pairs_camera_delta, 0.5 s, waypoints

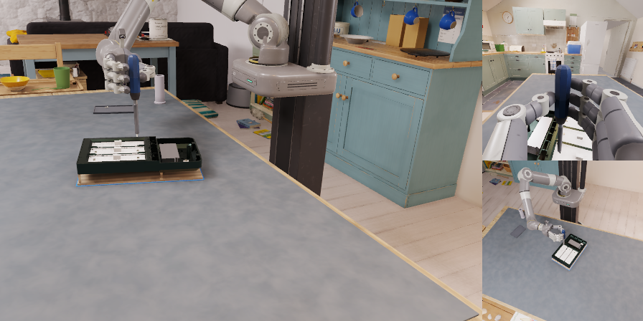R -289 -222 1196, 42 41 -81, -90 14 -40, 21, tips 0 -24 176, 30 20 178, 0 20 178, -30 20 177. Base. Camera 490, 5 -93 -37

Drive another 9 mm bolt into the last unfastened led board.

position x=+2 y=+10 z=+0 rotation rx=-1.7 ry=-0.1 rz=+0.1 grip=-15 thumb thumb_x=+0 thumb_y=+21 thumb_z=-9 index index_x=+0 index_y=-10 index_z=-3 middle middle_x=+0 middle_y=-13 middle_z=-5 ring ring_x=+0 ring_y=-10 ring_z=-3 | base forward=+0 left=+0 turn_left=+0.0
